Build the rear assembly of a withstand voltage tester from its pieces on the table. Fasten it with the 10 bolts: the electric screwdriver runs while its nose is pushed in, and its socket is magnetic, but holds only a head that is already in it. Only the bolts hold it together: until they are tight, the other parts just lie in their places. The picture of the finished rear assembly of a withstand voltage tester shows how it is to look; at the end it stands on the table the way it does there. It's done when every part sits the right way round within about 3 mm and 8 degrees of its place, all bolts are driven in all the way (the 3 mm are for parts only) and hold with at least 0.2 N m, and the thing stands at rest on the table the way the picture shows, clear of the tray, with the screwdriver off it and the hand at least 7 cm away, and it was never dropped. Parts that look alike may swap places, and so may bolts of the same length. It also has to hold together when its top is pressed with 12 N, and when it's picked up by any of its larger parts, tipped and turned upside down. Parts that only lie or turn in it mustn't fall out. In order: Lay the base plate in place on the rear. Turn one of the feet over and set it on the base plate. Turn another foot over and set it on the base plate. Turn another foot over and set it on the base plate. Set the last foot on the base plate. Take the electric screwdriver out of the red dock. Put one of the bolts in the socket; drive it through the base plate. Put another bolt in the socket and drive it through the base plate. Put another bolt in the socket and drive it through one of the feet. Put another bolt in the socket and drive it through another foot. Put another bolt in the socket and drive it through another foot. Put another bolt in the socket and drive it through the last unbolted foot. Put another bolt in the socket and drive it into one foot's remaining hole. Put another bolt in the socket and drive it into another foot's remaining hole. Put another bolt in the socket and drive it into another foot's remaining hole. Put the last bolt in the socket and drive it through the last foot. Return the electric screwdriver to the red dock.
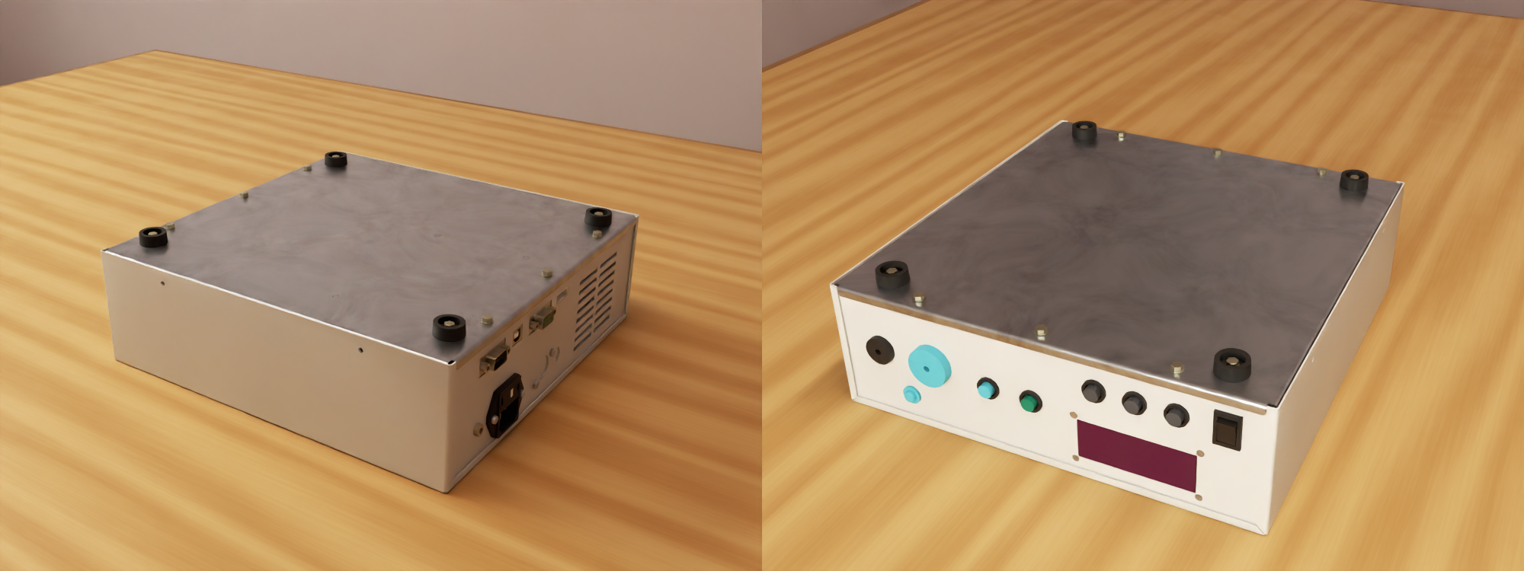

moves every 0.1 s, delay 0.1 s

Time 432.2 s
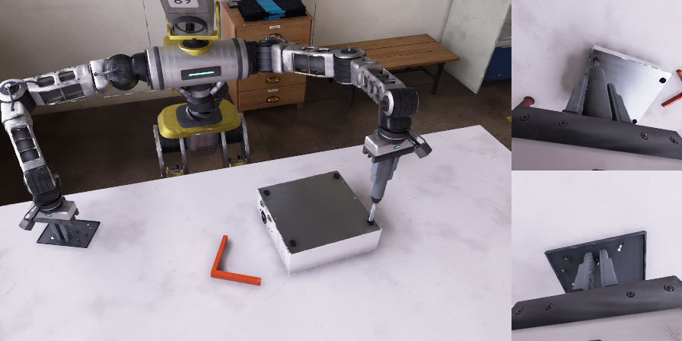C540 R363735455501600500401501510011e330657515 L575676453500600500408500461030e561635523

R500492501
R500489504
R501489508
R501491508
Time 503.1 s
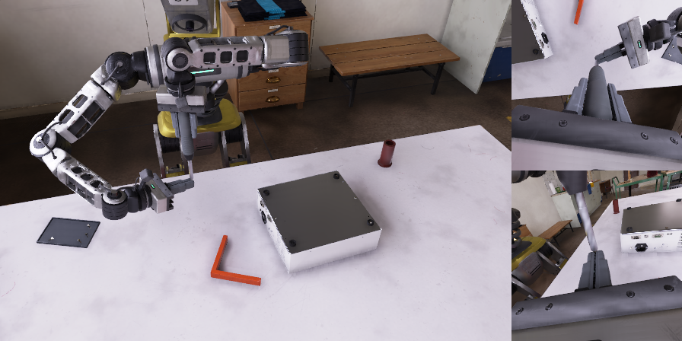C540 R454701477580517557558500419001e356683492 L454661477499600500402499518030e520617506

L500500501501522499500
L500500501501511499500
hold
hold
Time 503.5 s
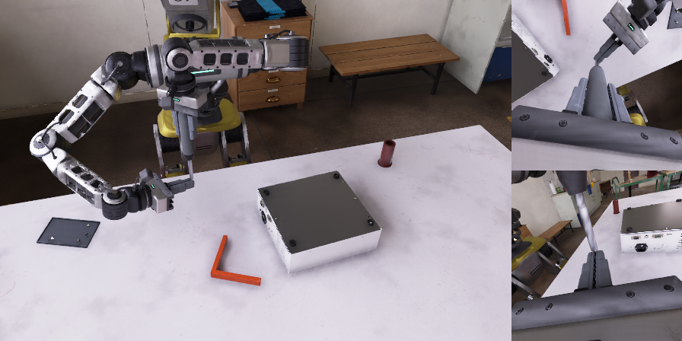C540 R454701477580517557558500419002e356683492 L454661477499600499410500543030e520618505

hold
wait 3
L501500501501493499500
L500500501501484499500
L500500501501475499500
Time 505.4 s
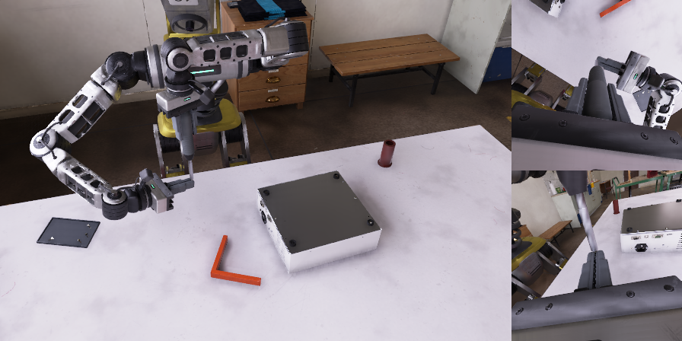C540 R454701476580517557558500419002e356683492 L454661477500600499424499435030e519611509

hold
hold
L500500501501501499500
L500500501501509499500
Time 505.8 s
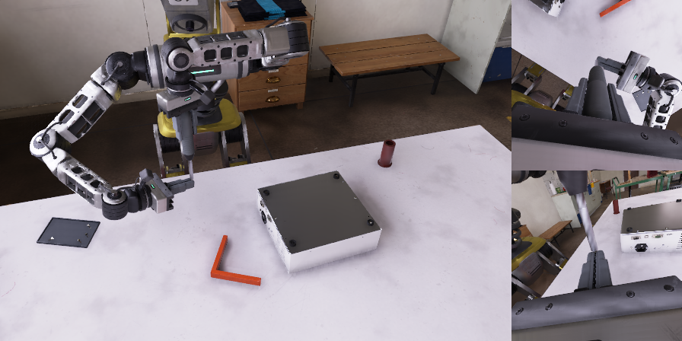C540 R454701476580517557558500419002e356683492 L454661477499600499423499436030e519611509

L501500501501518499500
L501500500501526500500
L501500500501532499500
L500500500501534499500
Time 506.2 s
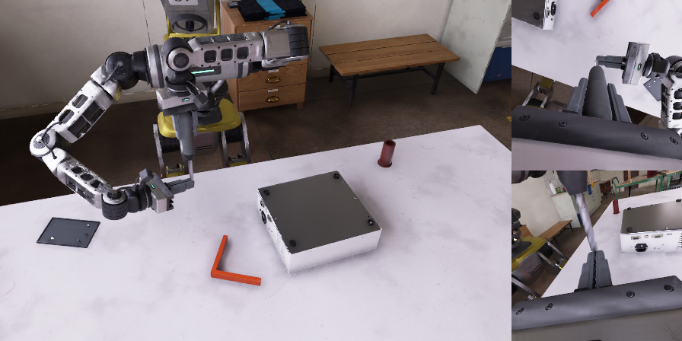C540 R454701476580517557558500419002e356683492 L454661477499600499405499468030e519614507

L500501501501534499500
L500500501501534499500
L500500501501534500500
L500500501501531500500
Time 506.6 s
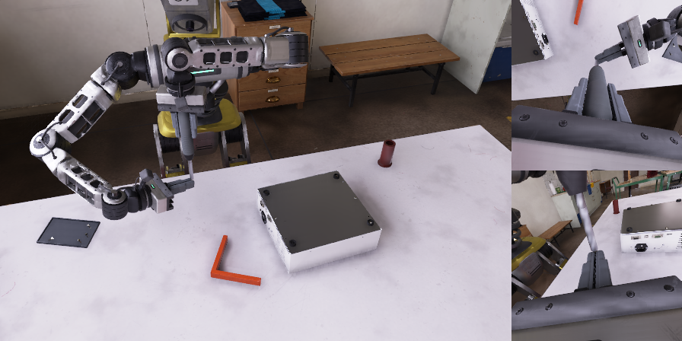C540 R454701476580517557558500419002e356683492 L454661477500600500402500520030e519617506

L501500501501526500500
L500499501501515499500
L500499500501505499500
L500499501
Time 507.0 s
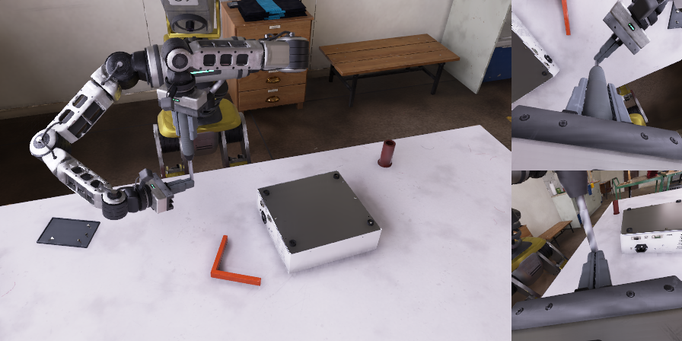C540 R454700476580516557558500419001e356683492 L454661477500600500410500544030e519619505

hold
hold
hold
hold
R500500500500500500514
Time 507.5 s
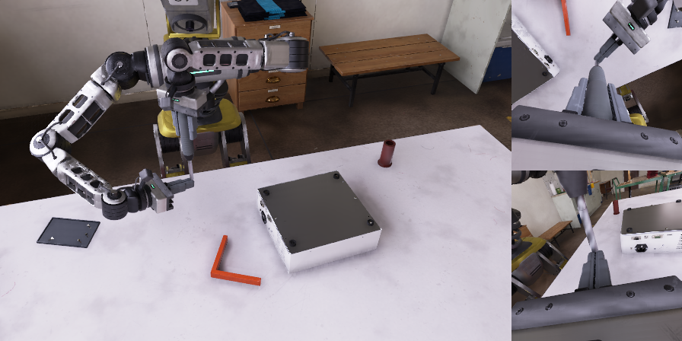C540 R454700476580516557558500419002e356683492 L454661477500600499410500543030e520619505

R500500500500500500509
L500499500501500500500
hold
hold
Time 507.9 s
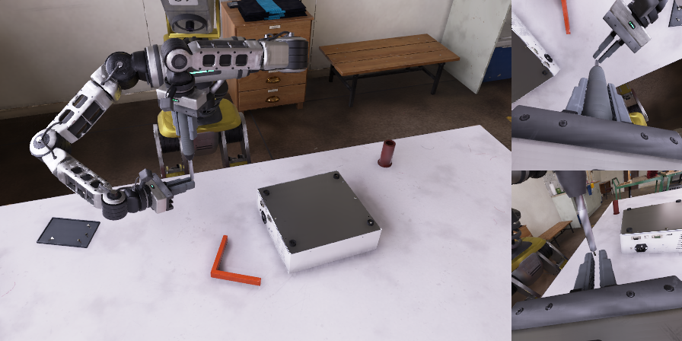C540 R454700476580516557558500419009e356683492 L454661477500600501410500544030e519619505

hold
hold
hold
hold
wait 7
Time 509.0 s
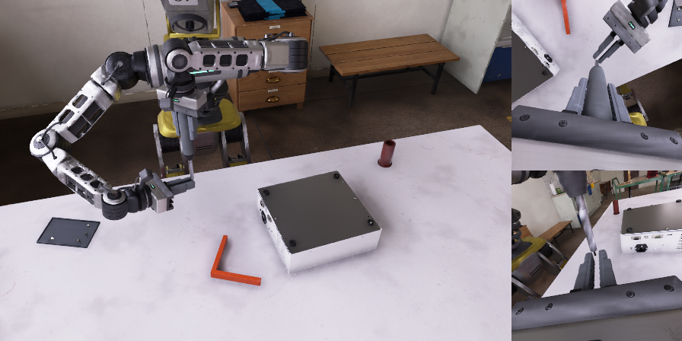C540 R454700476580516557558500419009e356683492 L454661477500600501410500543030e519619505

hold
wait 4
R499501499
R496501498
R493501496501501502500 L501498499
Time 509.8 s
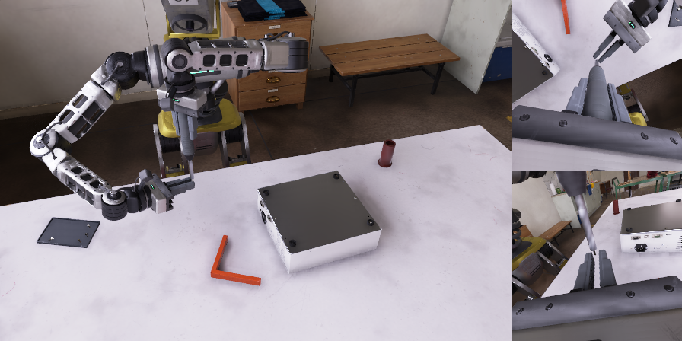C540 R453701476580516557558500419009e356683492 L454661477500600501410500543030e519619505

R489502493504502505500 L503496498
R484502492508504510507 L508495495500499500500
R479502492513507518500 L517495490
R477503492518510525500 L526495484500498500500
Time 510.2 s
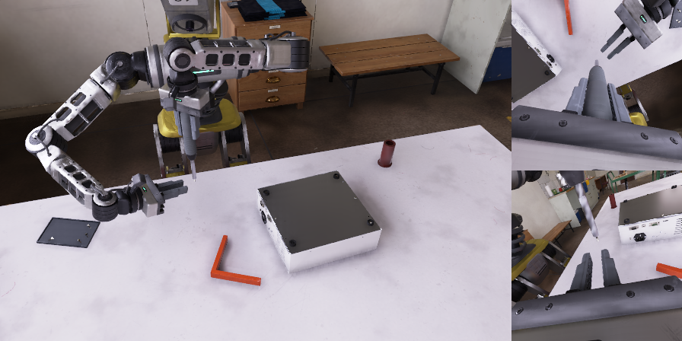C540 R446701473581523554551519416016e351678493 L458660474500600501410500543030e522619505

R475503493522512530500 L535496478500497500500
R474503495524513532500 L539498476500497500500
R474503496524515531500 L539499477499497500500
R474503495523517530500 L539499477499497500500
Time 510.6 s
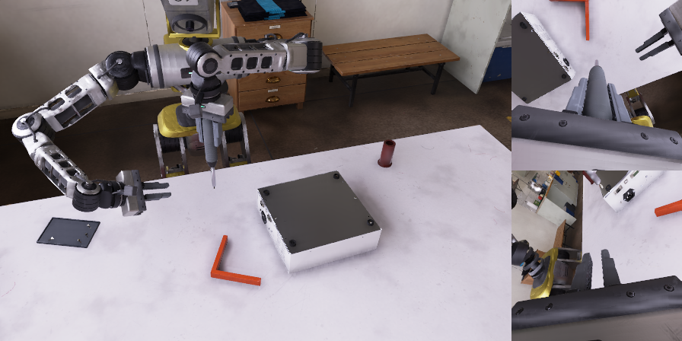C540 R435703470576542550515564424016e345669495 L474659465500600500408500539030e530621507

R473503495522520530500 L540499475500497500500
R472503494522523531500 L540499474500497500500
R471503493522524531500 L539500476500497500500
R471503493521526530500 L539501478500496499500
